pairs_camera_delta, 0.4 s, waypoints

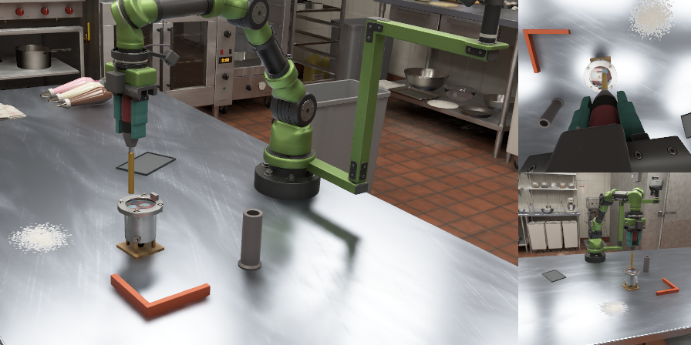R -246 -83 1283, -7 93 35, -77 -27 58, 36. Camera 657, 6 -93 -36

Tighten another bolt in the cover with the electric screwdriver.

position x=-21 y=+11 z=+6 rotation rx=-0.1 ry=+0.0 rz=+0.2 grip=-10
